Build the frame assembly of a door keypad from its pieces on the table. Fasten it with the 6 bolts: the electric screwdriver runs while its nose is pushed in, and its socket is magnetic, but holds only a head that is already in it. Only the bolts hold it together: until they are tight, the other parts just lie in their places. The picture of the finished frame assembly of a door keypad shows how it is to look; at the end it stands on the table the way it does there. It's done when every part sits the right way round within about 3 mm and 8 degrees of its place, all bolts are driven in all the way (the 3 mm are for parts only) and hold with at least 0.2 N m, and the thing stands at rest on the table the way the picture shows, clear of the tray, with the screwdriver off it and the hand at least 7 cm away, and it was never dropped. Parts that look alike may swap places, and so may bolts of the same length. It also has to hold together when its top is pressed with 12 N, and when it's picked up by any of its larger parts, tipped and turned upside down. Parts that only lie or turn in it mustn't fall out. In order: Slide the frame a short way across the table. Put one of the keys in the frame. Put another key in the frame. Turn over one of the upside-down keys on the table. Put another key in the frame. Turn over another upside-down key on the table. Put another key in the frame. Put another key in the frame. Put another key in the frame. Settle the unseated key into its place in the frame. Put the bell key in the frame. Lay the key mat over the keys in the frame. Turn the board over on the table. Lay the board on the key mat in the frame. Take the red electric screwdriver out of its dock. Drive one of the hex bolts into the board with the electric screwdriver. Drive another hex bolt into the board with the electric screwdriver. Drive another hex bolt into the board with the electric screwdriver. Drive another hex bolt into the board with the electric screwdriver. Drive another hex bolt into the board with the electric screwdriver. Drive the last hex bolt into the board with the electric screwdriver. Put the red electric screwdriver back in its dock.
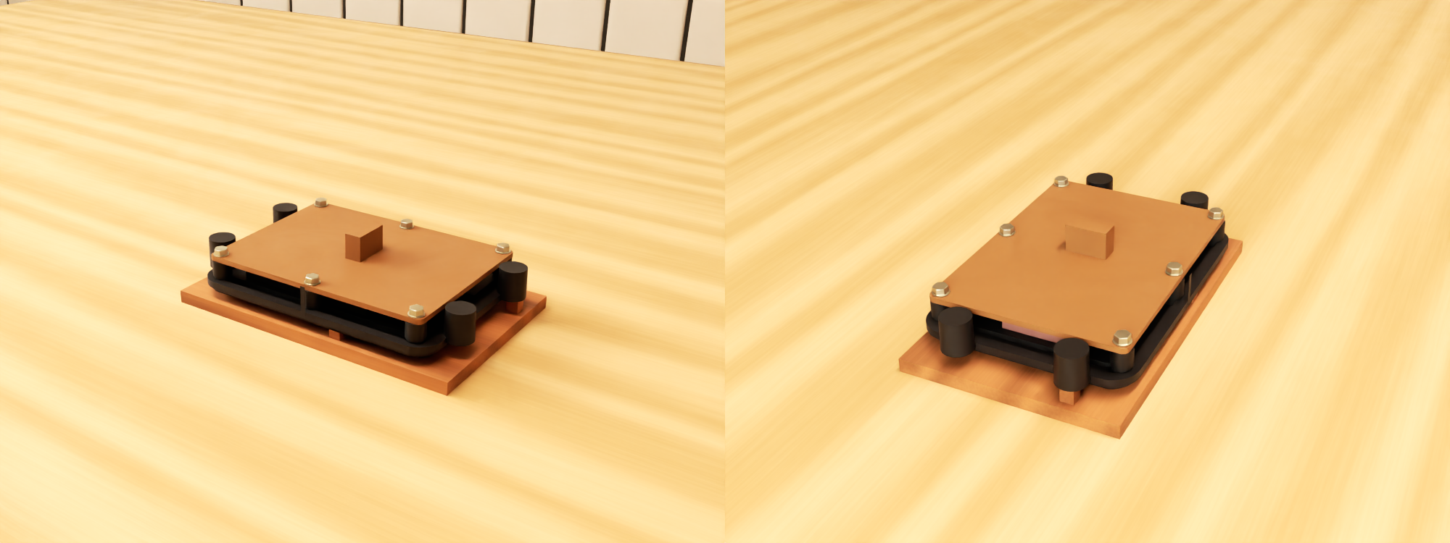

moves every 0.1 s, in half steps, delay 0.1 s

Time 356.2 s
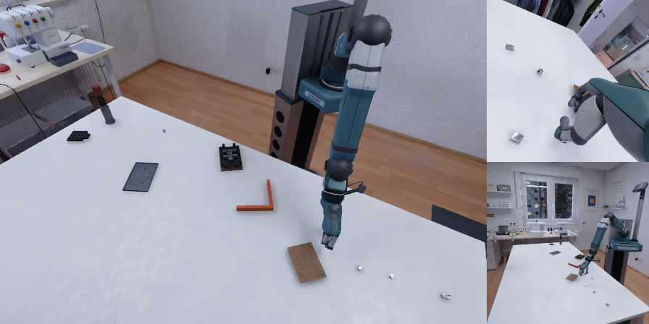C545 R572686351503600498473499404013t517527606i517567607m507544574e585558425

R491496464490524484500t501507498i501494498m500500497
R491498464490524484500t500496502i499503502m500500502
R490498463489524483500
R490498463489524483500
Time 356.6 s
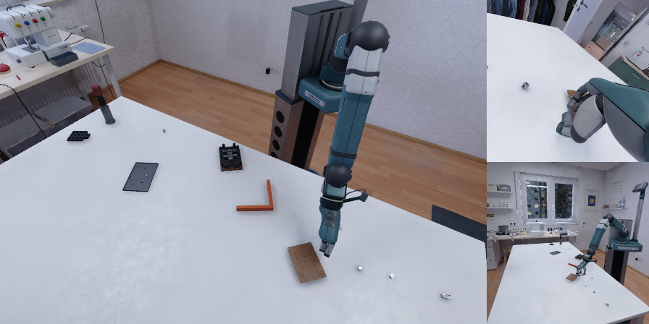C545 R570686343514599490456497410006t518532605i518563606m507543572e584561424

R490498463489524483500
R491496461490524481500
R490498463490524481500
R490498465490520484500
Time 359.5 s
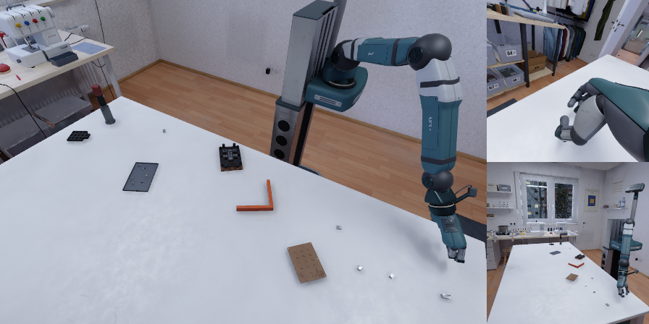C545 R668684341543590491479500402012t517528606i517566608m507544574e630569426

R436500473500512500500 B500500513
R430500472500512500500 B496500503
R439500477500510500500 B488500499
R458498487500506500500 B477500499
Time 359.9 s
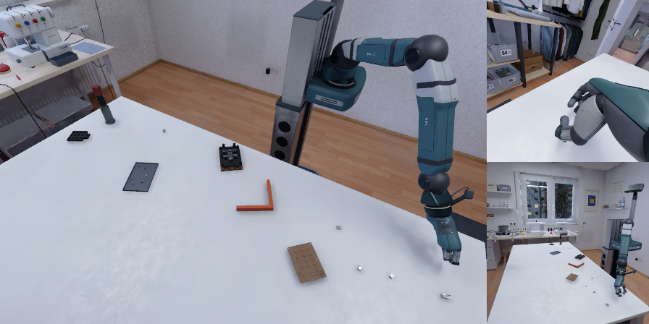C545 R660685338542590489474500403012t517528606i517566608m507544574e628570426

R476496494500504500500 B467500500
R486498497 B458500500
B450500500
R498500501 B444500500
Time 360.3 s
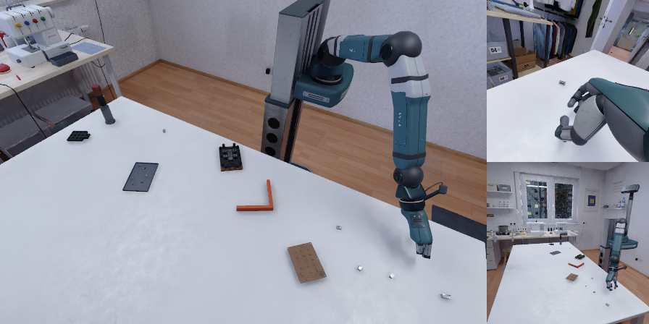C545 R641684345542590488472501404012t517528606i517566608m507544574e613570432

B439500501
B435500501
B433500500
B433500500
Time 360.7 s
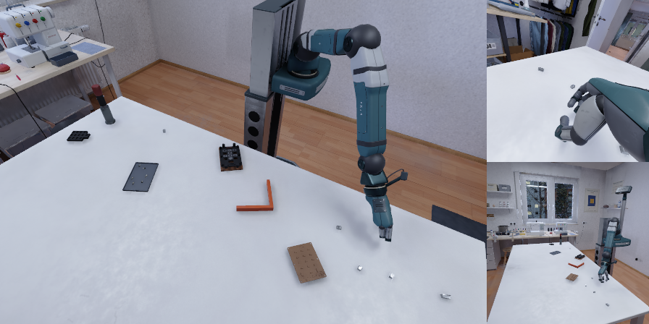C545 R618684358542590488472500404012t517528606i517566608m507544574e591570445

B435500501
R503500501 B438500501
B443500500
R499500498 B449500500
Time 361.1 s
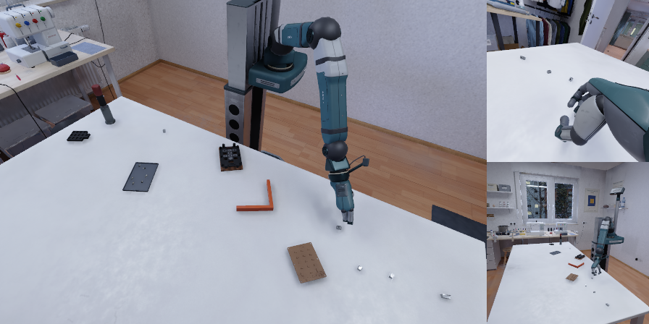C545 R594684373542590488472500404012t517528606i517566608m507544574e566570459

B458500500
B466500501
B476500500
B486500500
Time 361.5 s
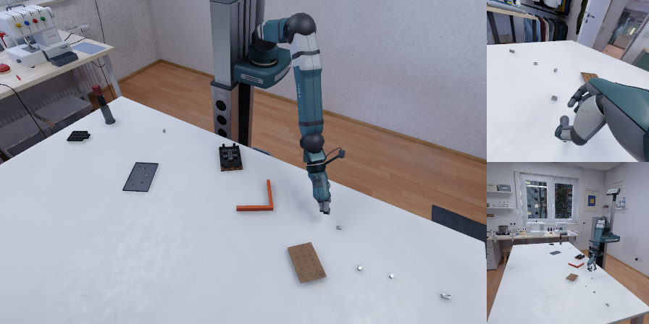C545 R579684381542590488472500404012t517528606i517566608m507544574e549570469

hold
hold
hold
hold
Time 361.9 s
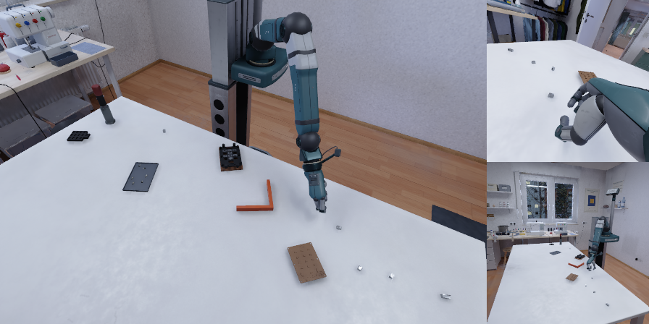C545 R577684382542590488472500404012t517528606i517566608m507544574e546570471

hold
hold
hold
hold
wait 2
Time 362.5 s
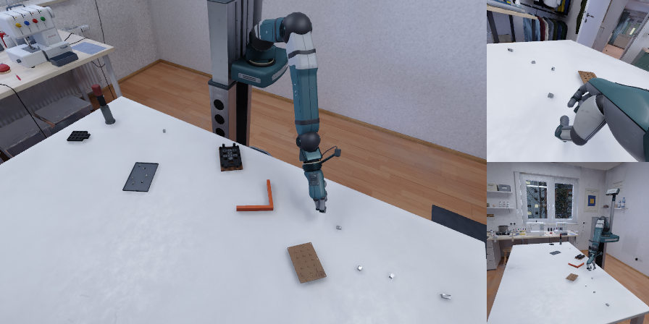C545 R577684382542590488472500404012t517528606i517566608m507544574e546570470

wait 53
R504506488
R508514471
R511520461
R510520460
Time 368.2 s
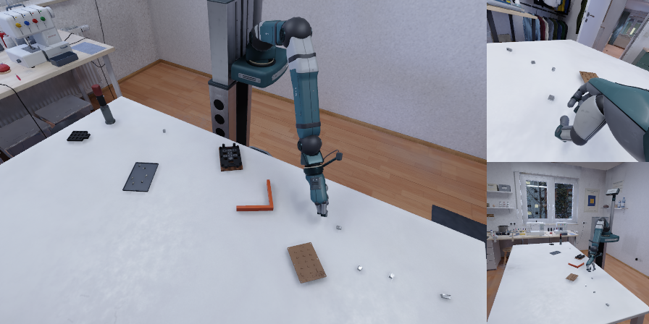C545 R578686378542590488472501404012t517528606i517566608m507544574e546573469

R509518462
R508514467
R505510479
hold
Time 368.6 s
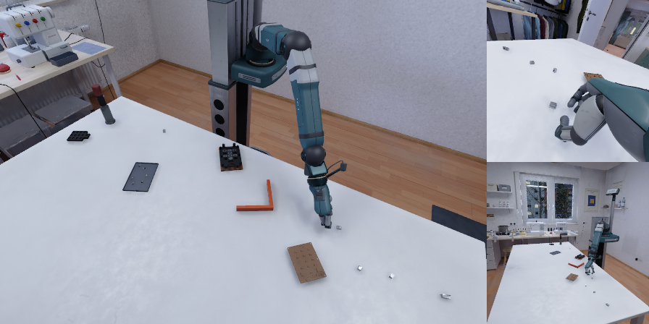C545 R580690370542590489472501404012t517528606i517566608m507544574e547582467

hold
hold
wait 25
R502500499
R515500494500498500500
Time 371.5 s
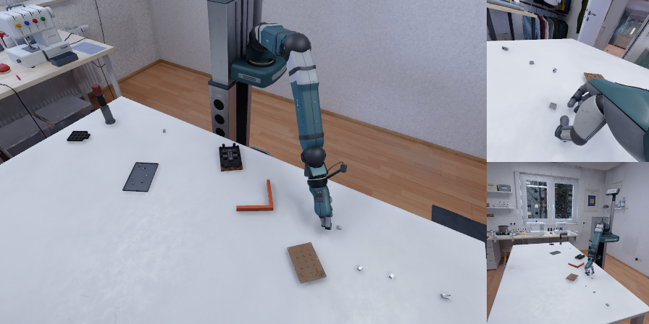C545 R580690370542590488472500404012t517528606i517566608m507544574e547583466

R532500488500496500500
R537502485500496500500
R533502485498496501500
R520502490
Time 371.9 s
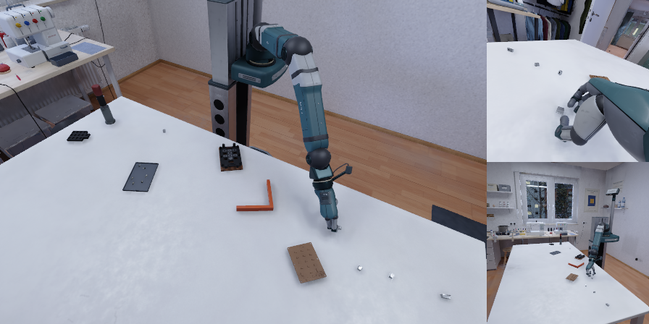C545 R585690367542590489474501403012t517528606i517566608m507544574e549587466

R507500497
R501500502500500500500
hold
R500500500
hold
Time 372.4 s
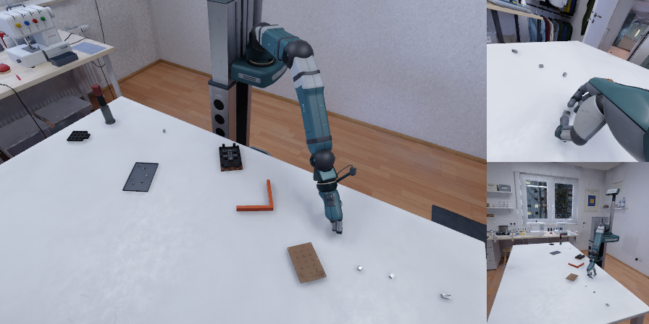C545 R588691366542590489476500403012t517528606i517566608m507544574e550589466

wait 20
R499502498
R497510493
R496518489
R497518493
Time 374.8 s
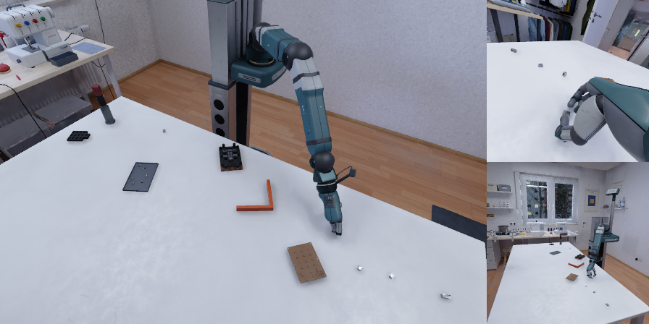C545 R588692365542590489476500403012t517528606i517566608m507544574e550590466

R499512498
hold
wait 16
Rt500502500i500498500
Rt500505500i500495500
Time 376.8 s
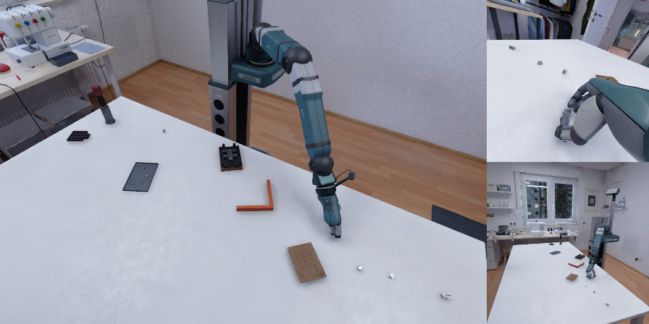C545 R587694365542590489476500403012t518528606i517566608m507544574e550593465

Ri501495500
Ri501495500
Rt500502500i501495500
Ri500495500
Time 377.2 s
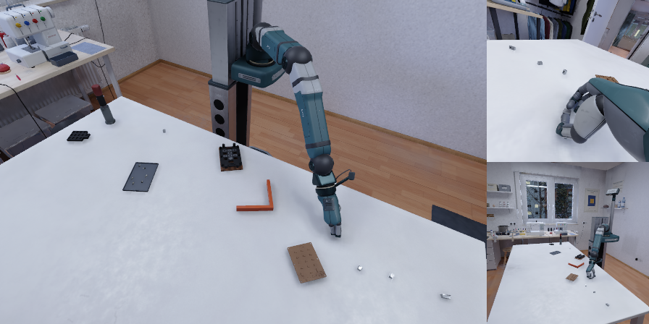C545 R587694365542590489476500403004t518533607i518560608m507544574e550593465

Rt500502500i500495500
Rt500503500i500495500
Rt500499499i500499499
Rt500502498i500497498m500500498
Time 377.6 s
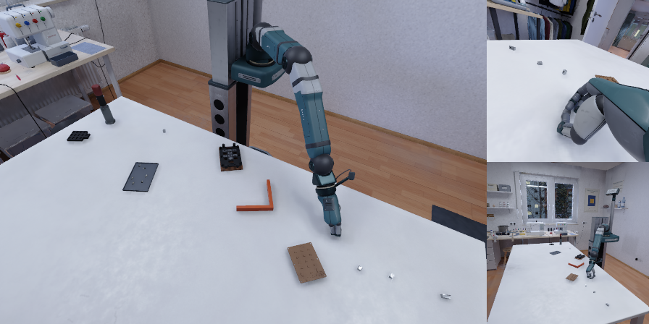C545 R587694365542590489476500403001t518534607i518556609m507544574e550593465

Rm500500497
Rt500503499m500500497
Rm500500497
Rm500500497
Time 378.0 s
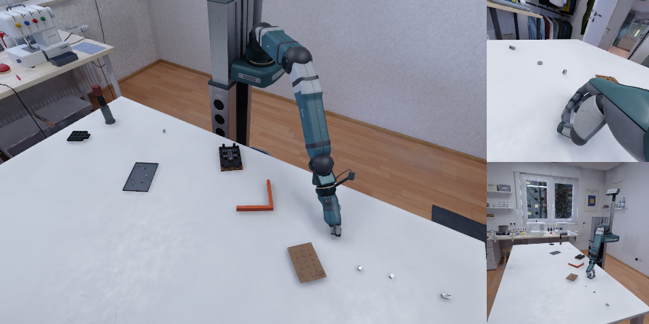C545 R587694365542590489476500403001t518534607i518556608m507544571e550593465

Rm500500497
Rm500500497
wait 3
Ri501497498
R499500498501496504500
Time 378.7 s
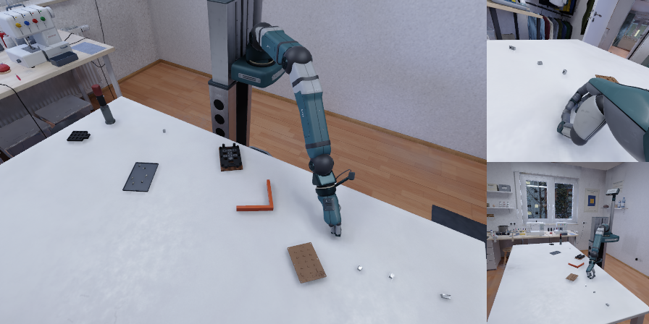C545 R587694365542590489476500403001t518534607i518556608m507544567e550593465

R499498498502490510500
R500498500502482516500
R502496499503476523500
R502496499501474523500
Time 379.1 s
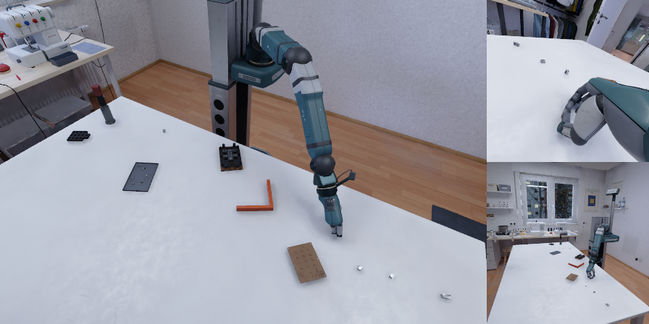C545 R587694365536593493483499402001t518534607i519556608m507544567e550594465

R500498500501472523500
R500498500501472523500
R502496499501472523500
R504498499498472522500
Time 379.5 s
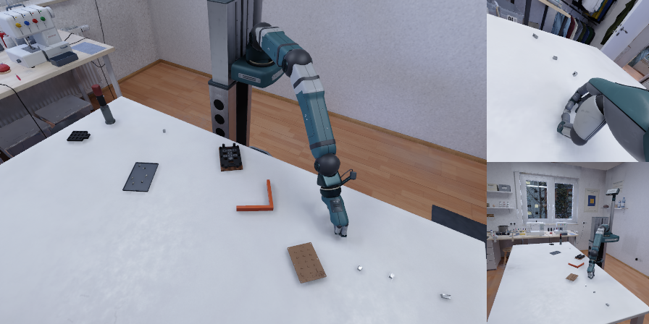C545 R587694365519598500504499400001t518534607i519556608m507544567e551596465

R502498499495472521500
R502498499495470521500
R502498499495470521500
R503500501493472520500
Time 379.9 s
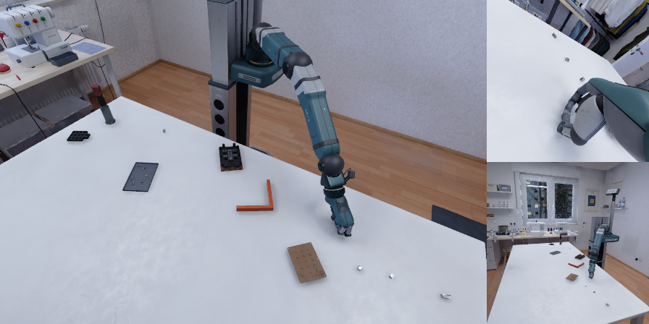C545 R586693364503600500526499403001t518534607i519556608m507544567e551598465

R503498501490472519500
R503498501491470521500
R503500501491470521500
R503500501488472520500
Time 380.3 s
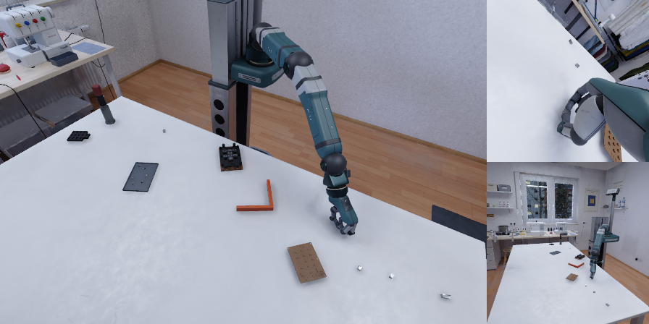C545 R586693364488599492547499412001t518534607i519556608m507544567e552598466

R500500500488472518500
R500500500486474519500
R503500501483474517500
R503500501483474517500t501502499
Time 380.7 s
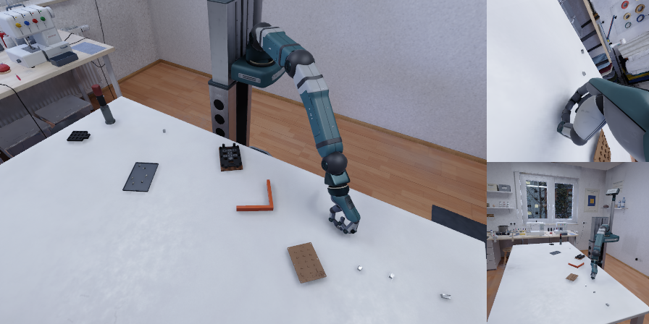C545 R586693364477595479565499424001t518534607i519556608m507544567e553596466

R501500502481474518500
R501500502479476519500
R501502502479476517500
R503502501476478516500
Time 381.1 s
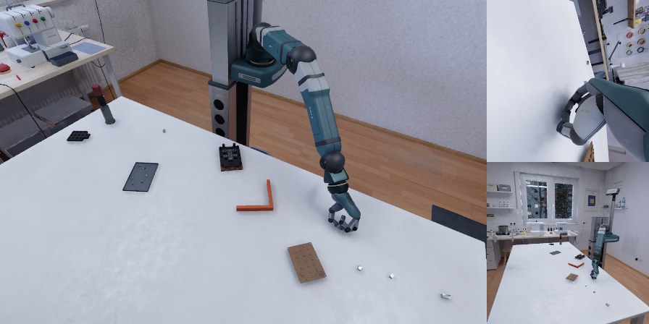C545 R586693363470587461579499438001t519534607i519556608m507544567e554593467

R501502502476480516500
R500502500476482516500
R500502500475484514500
R501502502477486511500
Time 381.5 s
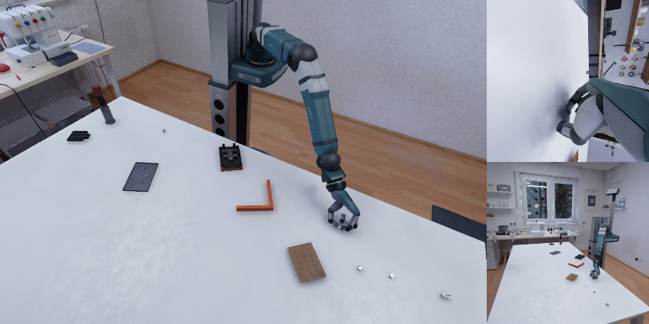C545 R586692363468574441587499451001t519534607i519556608m507544567e555592467

R501502502482490509500
R500502500490494506500
hold
hold
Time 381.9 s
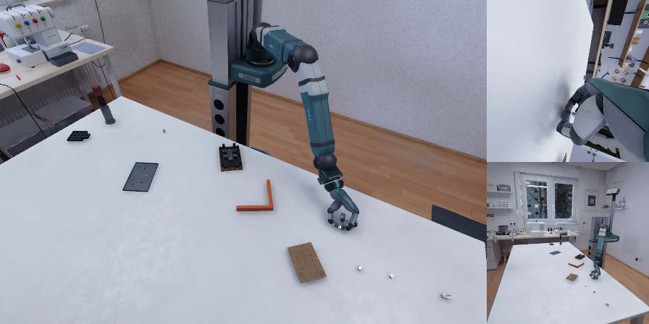C545 R587692363468563429591500459001t519534607i519556608m507544567e555593467

hold
hold
hold
hold
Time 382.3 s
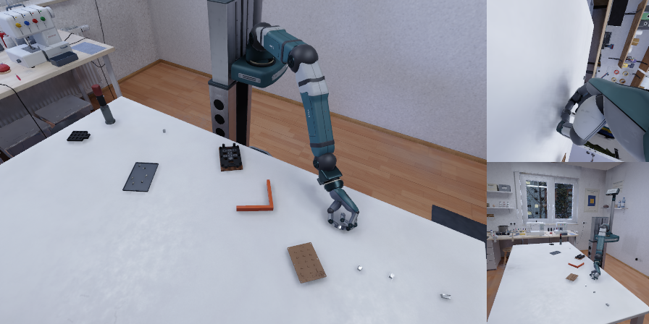C545 R587692363468563429591500459001t519534607i519556608m507544567e555593467

hold
Ri500498499
Rt500501500i500499500
Rt500499500i500501500
Rt500496501i500504500
